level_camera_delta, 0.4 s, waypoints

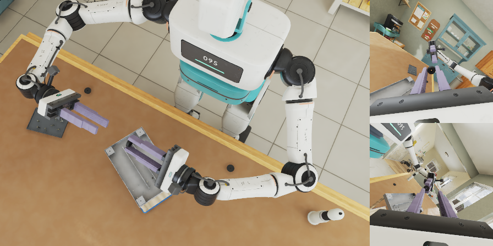R -248 892 314, 87 0 -50, -35 -70 -62, 44. L -153 915 263, -83 9 54, 33 -70 64, 28. Base. Camera 1220, 0 94 34, 100 0 0

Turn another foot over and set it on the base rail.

R491501505500500500500 L519528526457536455497 B499500500
